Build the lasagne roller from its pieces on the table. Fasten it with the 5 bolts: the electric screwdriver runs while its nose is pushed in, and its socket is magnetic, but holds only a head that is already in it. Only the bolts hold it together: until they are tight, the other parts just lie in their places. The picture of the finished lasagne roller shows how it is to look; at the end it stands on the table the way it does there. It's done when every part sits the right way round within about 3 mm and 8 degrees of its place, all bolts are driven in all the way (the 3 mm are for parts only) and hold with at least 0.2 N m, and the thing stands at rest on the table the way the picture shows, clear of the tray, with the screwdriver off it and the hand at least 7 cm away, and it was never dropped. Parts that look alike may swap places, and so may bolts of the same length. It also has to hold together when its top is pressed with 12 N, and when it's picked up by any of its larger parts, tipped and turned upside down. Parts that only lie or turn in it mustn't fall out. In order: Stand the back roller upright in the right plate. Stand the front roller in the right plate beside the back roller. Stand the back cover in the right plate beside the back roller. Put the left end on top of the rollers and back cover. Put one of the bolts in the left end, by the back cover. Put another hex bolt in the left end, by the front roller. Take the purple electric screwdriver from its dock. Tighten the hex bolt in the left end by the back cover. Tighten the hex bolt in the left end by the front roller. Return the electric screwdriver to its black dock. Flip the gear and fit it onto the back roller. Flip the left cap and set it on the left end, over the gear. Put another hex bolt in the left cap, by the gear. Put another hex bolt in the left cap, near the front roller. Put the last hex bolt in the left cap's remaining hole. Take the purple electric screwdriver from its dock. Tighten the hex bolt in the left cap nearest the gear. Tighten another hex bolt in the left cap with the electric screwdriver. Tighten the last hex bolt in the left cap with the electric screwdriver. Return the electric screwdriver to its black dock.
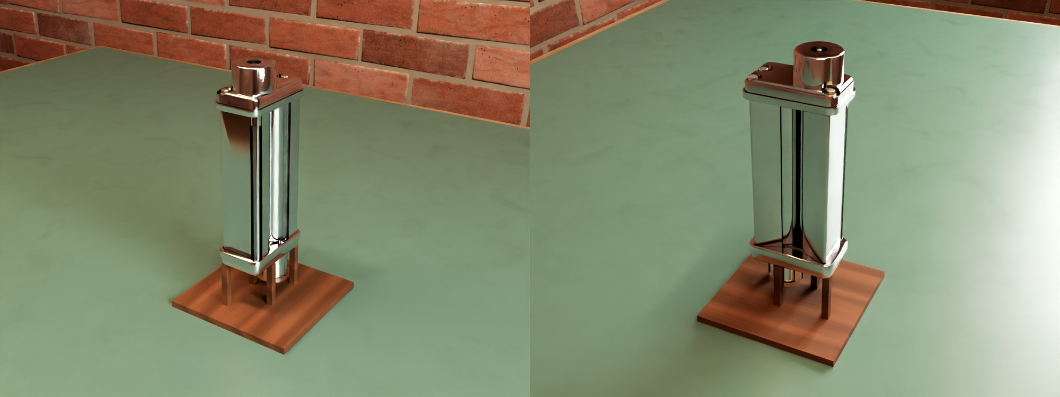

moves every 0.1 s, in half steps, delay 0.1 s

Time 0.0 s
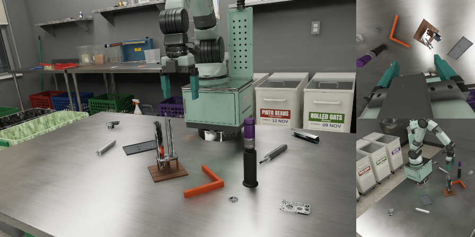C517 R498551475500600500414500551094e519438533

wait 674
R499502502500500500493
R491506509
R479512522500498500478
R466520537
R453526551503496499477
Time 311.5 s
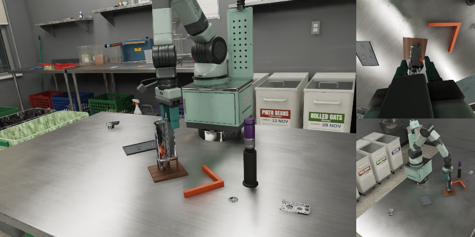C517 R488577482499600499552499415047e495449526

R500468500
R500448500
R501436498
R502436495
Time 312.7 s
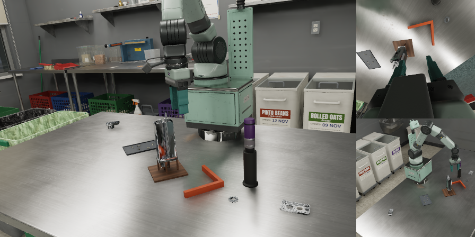C517 R498559462499600499531499405057e503446526

R568502416500530500500
R573498421500530500500
R573498425498530499500
R580500428498530499500
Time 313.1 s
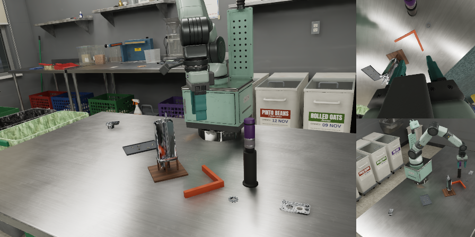C517 R512559445499600500509500400057e508452513

R583504436500528500500
R586510440500528500500
R584518443500526500500
R583534445498526499500
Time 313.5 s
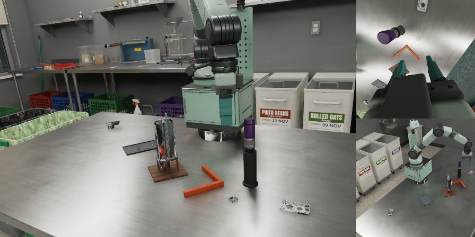C517 R529561431499600500488500401057e518459502

R577552449498524499500
R572570456500520500500
R566580464500516500500
R565586468498516499500
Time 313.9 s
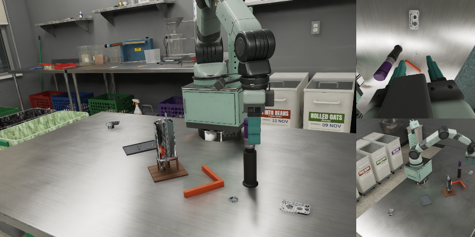C517 R545572421499600500472500404057e528471491

R561586470498516499500
R560584474498516499500
R558580478500514500500
R550572481500512500500
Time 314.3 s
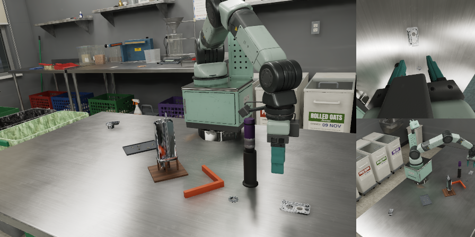C517 R558590416500600500461500408057e537486482

R544572485500512500500
R532568488498510499500
R518562493
R506550496
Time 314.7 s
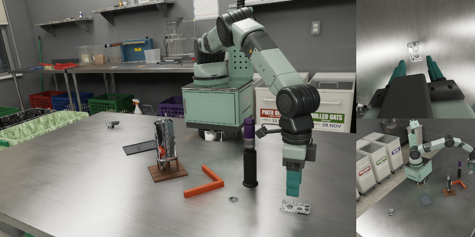C517 R566605412500600500454500411057e544501478

R503540499
R503530499
R501520498
R500518500
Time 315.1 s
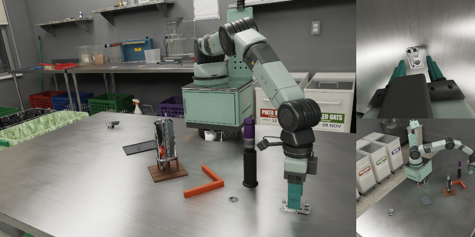C517 R567612412500600500454500411057e546508477

R498514499
R500508500
hold
hold
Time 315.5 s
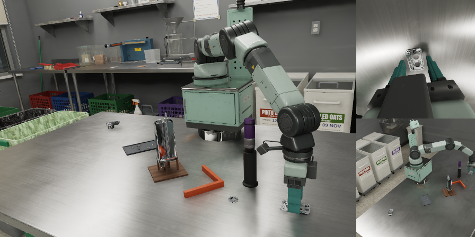C517 R567615412500600500454500411057e546510476

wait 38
R500502500
R500506500
R499510502
R499512502
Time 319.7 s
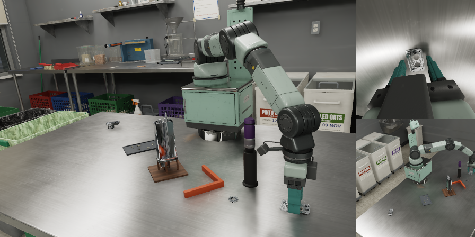C517 R567616412500600500454500411057e546511476

R500510500
R500508500
R500506500
hold
